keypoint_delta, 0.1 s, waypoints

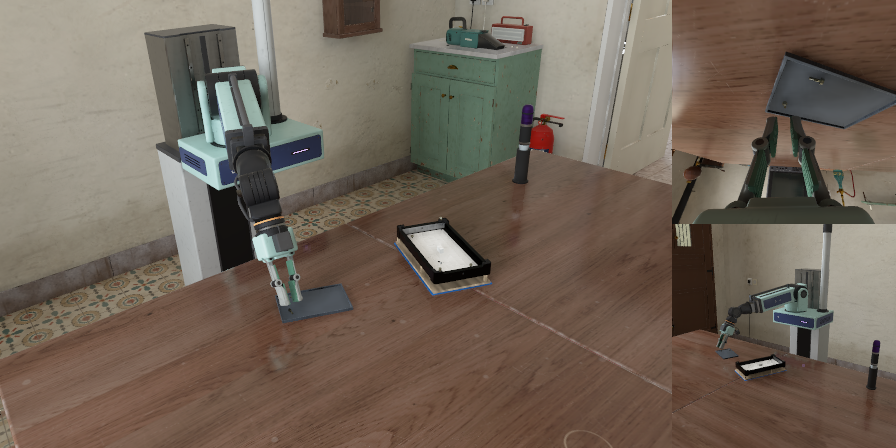R -123 614 919, 23 86 -45, 82 8 57, 16. Base. Camera 658, -2 44 90, 100 5 0

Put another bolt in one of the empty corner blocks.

R500508502504500503496500497 B500500500
